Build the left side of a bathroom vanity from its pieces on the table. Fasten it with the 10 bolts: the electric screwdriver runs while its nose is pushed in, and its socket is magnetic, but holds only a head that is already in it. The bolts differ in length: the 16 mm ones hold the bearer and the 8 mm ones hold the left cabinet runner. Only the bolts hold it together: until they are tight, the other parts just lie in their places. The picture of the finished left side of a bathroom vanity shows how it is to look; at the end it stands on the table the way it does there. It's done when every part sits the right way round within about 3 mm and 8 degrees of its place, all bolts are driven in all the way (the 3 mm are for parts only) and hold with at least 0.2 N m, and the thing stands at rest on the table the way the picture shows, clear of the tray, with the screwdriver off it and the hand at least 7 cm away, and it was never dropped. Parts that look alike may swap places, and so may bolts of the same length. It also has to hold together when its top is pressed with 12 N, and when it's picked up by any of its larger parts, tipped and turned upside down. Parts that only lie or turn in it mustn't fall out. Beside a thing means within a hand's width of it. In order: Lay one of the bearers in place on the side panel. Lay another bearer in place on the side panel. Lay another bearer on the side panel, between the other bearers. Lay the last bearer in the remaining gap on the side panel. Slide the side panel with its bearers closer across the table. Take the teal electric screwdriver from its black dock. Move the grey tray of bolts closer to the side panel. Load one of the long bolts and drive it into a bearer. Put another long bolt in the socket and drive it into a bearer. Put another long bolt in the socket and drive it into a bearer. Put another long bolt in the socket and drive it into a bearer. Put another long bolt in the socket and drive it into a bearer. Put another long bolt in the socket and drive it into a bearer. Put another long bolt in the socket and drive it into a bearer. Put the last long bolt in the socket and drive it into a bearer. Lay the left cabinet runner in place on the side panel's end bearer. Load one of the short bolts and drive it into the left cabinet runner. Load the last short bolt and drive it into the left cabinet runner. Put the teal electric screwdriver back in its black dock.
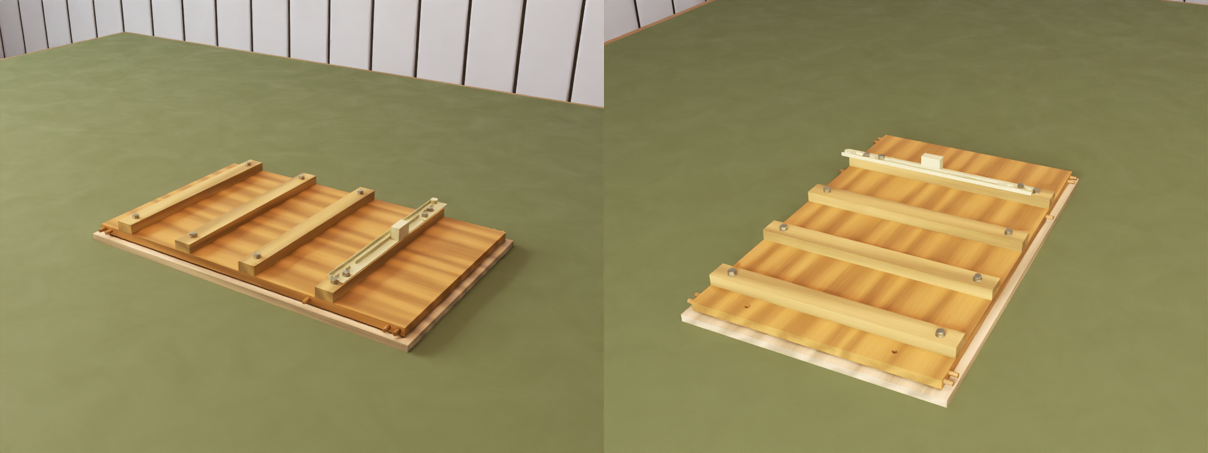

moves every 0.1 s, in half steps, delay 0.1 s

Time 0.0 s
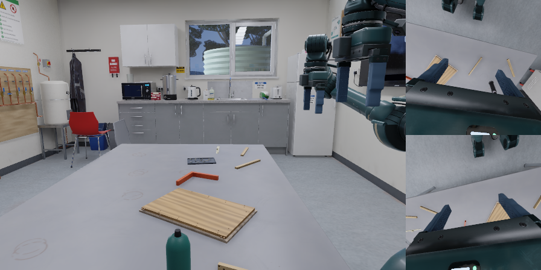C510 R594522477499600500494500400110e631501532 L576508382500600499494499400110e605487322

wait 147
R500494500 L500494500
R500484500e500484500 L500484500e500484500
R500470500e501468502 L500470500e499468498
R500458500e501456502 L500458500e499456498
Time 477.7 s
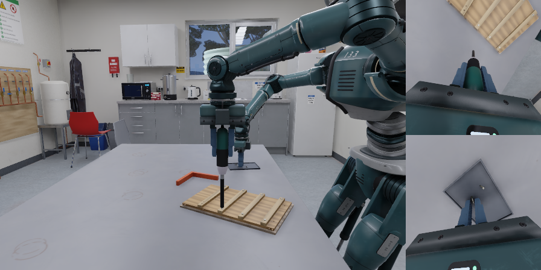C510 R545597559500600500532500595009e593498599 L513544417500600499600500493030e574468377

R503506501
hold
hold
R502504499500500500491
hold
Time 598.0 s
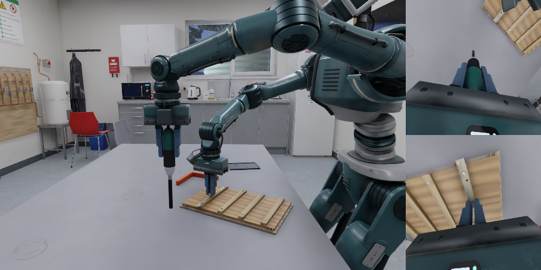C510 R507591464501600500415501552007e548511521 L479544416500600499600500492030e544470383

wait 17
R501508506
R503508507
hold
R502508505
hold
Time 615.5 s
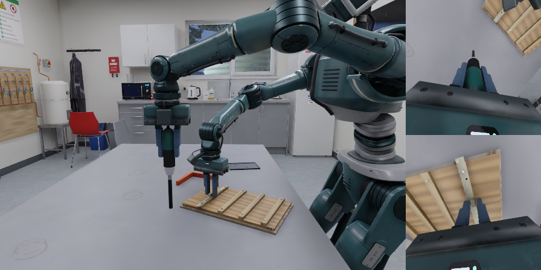C510 R507591464502600501414501552018e548511521 L479544416500600499600500492030e544470383

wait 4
R500496500
R500492500
R499480498500500500523
R498466496
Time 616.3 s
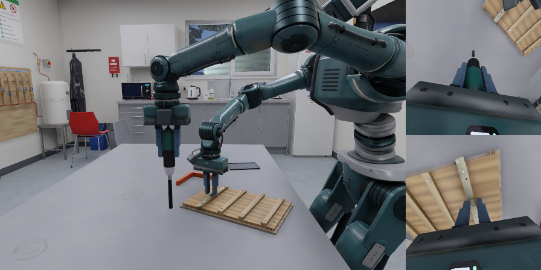C510 R507590464502600501414501552019e548510522 L479544416500600499600500492030e544470383

R495450493
R489438490
R486428484
R487426480
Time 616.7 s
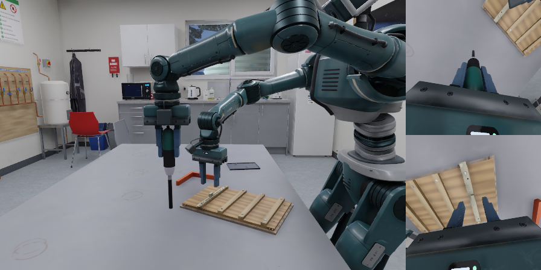C510 R506578462501600501415501552041e546503522 L479544416500600499600500492030e544470383

R489434481
R494454487
R498474495
hold
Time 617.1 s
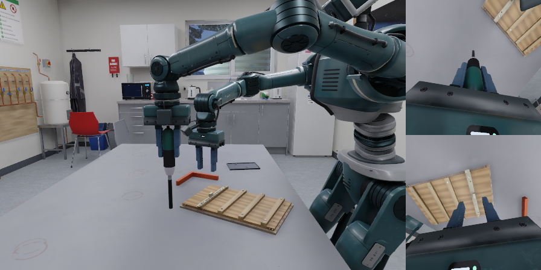C510 R504566459502600501414501552041e546498519 L479544416500600499600500492030e544470383

hold
hold
hold
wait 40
R502500504500502500469 L504496500
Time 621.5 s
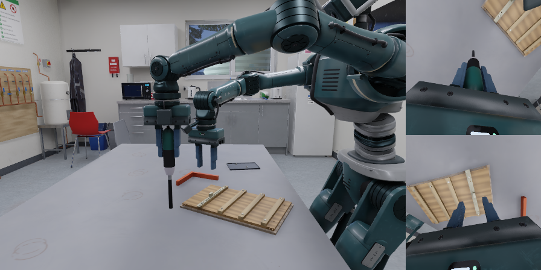C510 R504565459502600501414501552041e546498519 L479544416500600499600500492030e544470383

R508500514500512500500 L517492499
R518500531501524502500 L533488496500498500500
R529500555501540502500 L554480498500496500500
R537502573500552500500 L570470500500496500500
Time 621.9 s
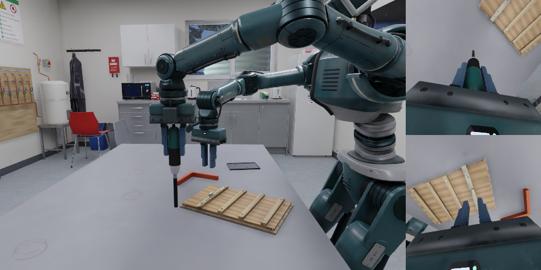C510 R507565466501600501425500566011e545497529 L485542416500600499600500494030e547467377

R542502584500560500500 L579466496500496500500
R541502589500562500500 L582464492499496498500e544484441
R541502589500562500500 L582462492499496498500
R542504591502562499500 L583462494499494498500
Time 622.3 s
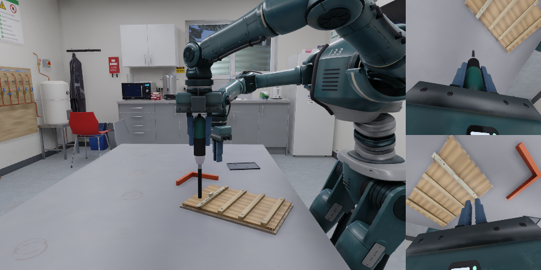C510 R516566484500600500462500593009e549496550 L503534414500600499600500497030e557462365

R541506589502564499500 L587462494
R540504587500564500500 L589464494502496499500
R542502586500562500500 L584466492502494499500
R542502586502562499500e551492576 L573470492
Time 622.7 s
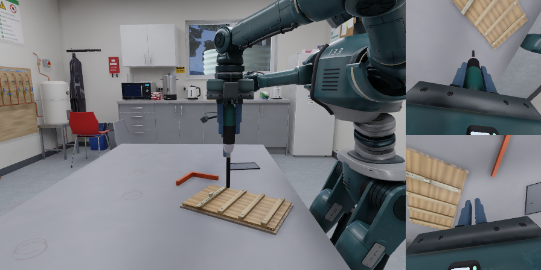C510 R525567504500600500509500600009e559496569 L521527413499600499600501500030e568460355

R540504585502562499500 L552478495499498498500e531494480
R539504583500564500500 L533488496499498498500
R540504581500564500500 L514494498
R540508581500562500500
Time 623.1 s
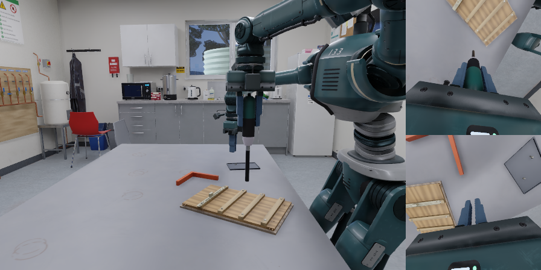C510 R533567522500600500554500584009e572495584 L529524412500600499600500502030e573460351

R539506583500562500500 L500498500
R538504586500562500500
R540504585500562500500
R542506584499562498500
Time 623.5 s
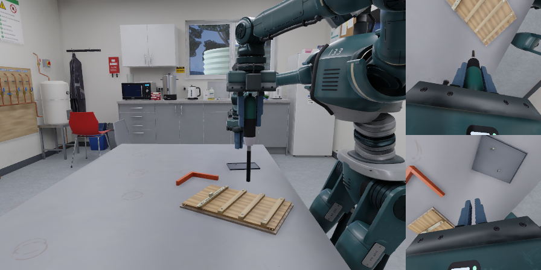C510 R541569541499600499586501550009e590494596 L529524412500600499600500502030e573460351

R538506582499560498500
R535504574502552499500
R526502554502538499500
R516500532500524500500
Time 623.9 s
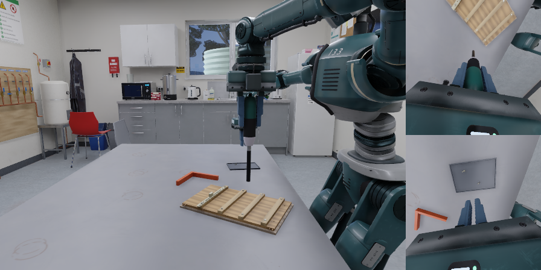C510 R549569556499600500599501514009e606493601 L529524412500600499600500502030e573460351

R506500515500510500500
hold
hold
hold
hold
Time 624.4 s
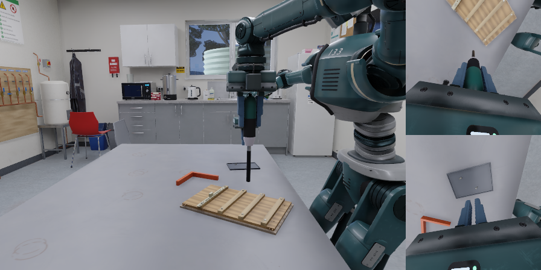C510 R550570558499600500600501509009e607492601 L529524412500600499600500502030e573460351

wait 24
R503502501500492500500
R504506500500480500500
R505512502500464500500
R508516503500448500500
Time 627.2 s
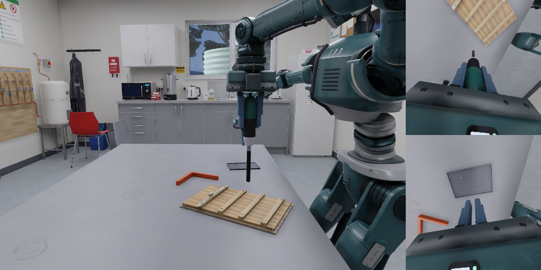C510 R550570558499600500598501520009e608493601 L529524412500600499600500502030e573460351

R510520502500440500500
R509522500500436500500
R507524501500434500500
R505524502500434500500
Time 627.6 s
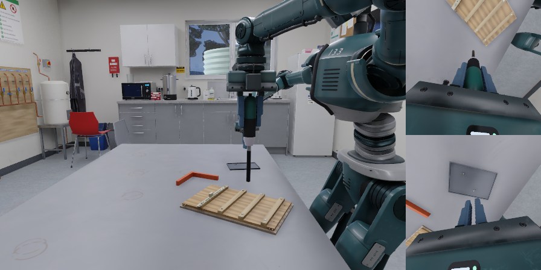C510 R552575558500600500579500561009e608494602 L529524412500600499600500502030e573460351

R506524504500434500500e497498499
R507522506500436500500
R506522504500436500500
R505524502500434500500
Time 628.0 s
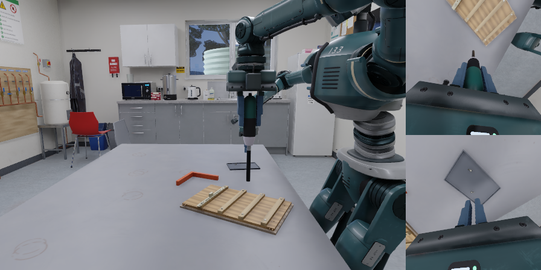C510 R554580559500600500541500591009e608494601 L529524412500600499600500502030e573459351

R505524502498434501500
R505524502498434501500 L500496500
R506522504501434502500
R507520501501434502500
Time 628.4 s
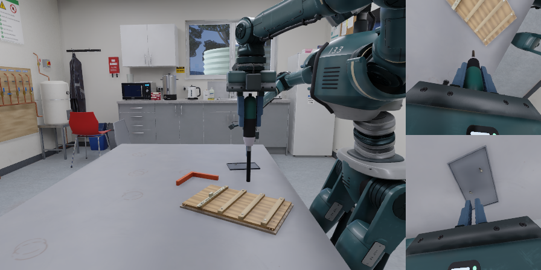C510 R555585559500600500491500600009e607495601 L529524412500600499600500502030e573459351

R507520501500438500500e491500500
R507520501500442500500
R505514502500454500500
R505510502500470500500
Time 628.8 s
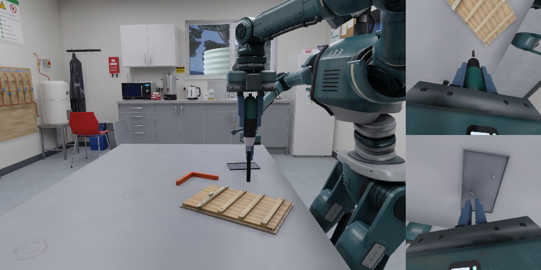C510 R556590560500600500449500586009e606495601 L529524412500600499600500502030e573460351

R501506502500484500500
hold
R500500500
hold
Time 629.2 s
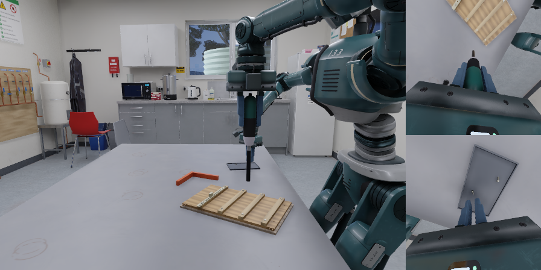C510 R557591560500600500440500580009e606496601 L529524412500600499600500502030e573460351

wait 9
R500502500
R497510499500502500500
R495520498500504500500
R495524498
